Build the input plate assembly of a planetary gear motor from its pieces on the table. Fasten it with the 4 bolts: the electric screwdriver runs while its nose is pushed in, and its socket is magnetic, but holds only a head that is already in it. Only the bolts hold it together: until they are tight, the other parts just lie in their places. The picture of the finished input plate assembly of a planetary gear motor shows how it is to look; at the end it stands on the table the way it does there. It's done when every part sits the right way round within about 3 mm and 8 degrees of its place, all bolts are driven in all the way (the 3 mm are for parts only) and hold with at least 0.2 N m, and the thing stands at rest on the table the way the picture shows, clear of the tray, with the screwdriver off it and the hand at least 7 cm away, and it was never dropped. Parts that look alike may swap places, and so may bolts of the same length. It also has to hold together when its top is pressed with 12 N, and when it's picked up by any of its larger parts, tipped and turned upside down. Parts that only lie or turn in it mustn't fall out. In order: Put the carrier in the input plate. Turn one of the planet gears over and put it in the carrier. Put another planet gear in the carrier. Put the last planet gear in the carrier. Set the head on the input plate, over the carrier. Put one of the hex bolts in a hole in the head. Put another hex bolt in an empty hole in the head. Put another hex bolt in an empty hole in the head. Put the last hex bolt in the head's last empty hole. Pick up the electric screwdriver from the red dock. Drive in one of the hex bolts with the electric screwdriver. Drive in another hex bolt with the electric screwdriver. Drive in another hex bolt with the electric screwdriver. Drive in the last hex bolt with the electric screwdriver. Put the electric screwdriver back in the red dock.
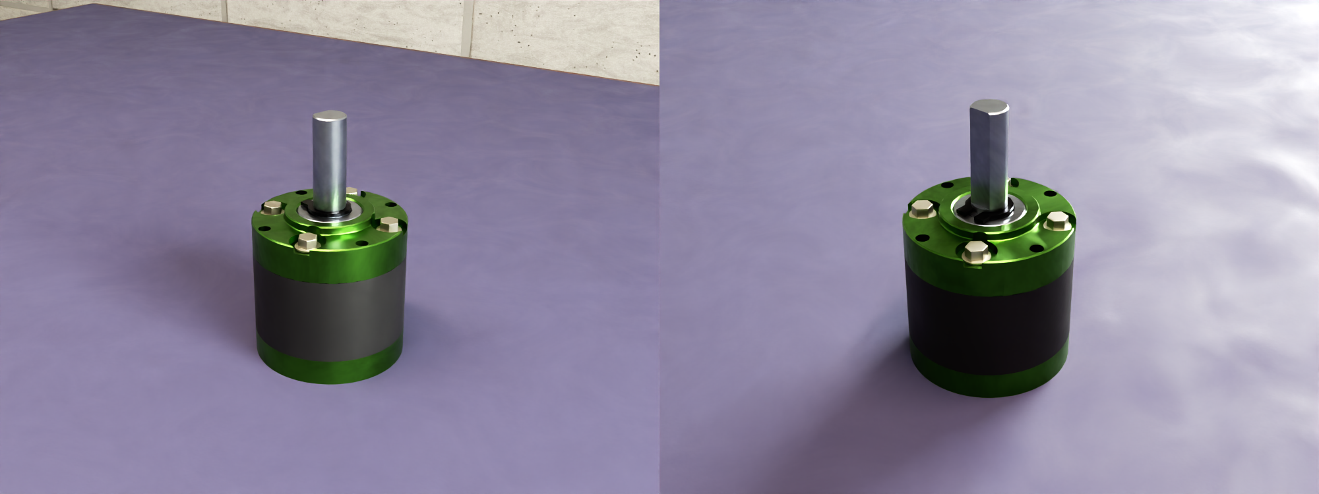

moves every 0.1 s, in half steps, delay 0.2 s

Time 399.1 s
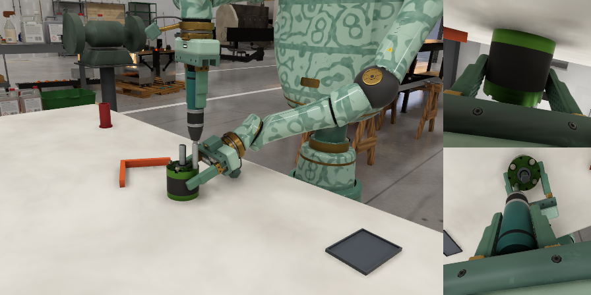C519 R490542427499600500451499587035e484483499 L480585428422537449554499416073e585531437

R487464494
R472476486
R459490478
R463500479
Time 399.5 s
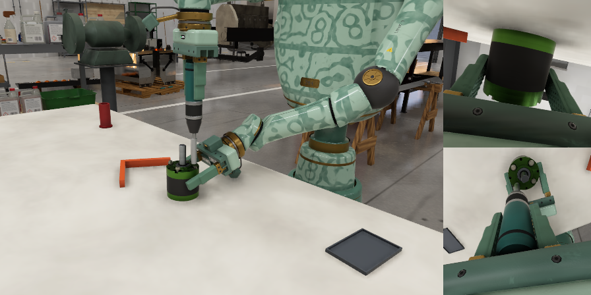C519 R488536426500600500451500587035e485480498 L480585428422537449554499416073e585531437

R476504485
R489504493
hold
hold
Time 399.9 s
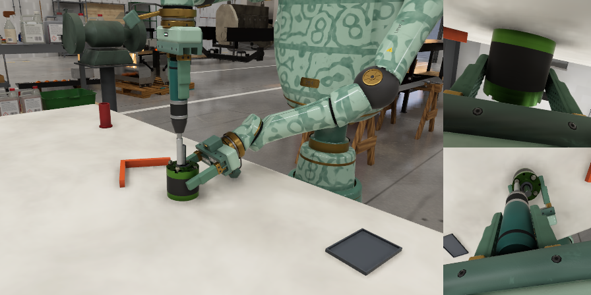C519 R481537422500600501451499587035e489480494 L480585428422537449554499416073e585531437

hold
hold
hold
hold
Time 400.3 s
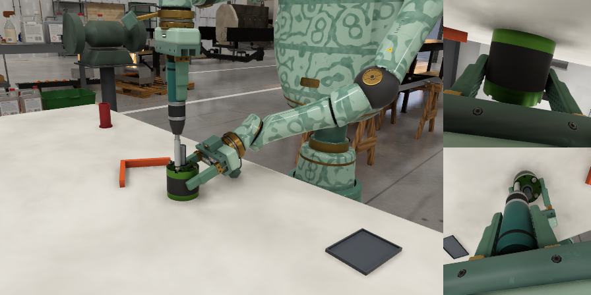C519 R481537422500600500451500587035e489480494 L481585428422537449554499416073e585531437

hold
hold
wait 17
R501500502
R501506504
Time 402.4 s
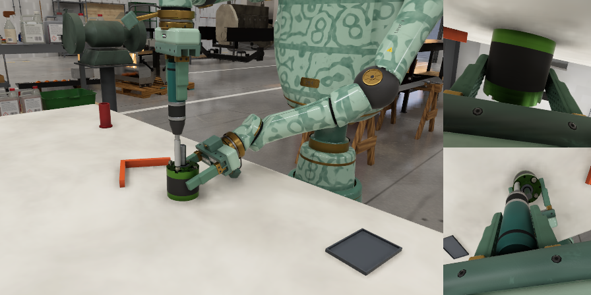C519 R481537422500600500451500587035e489480494 L481585428422537449554499416073e585531437

R499510504
R501510502
R501512502
R501512502
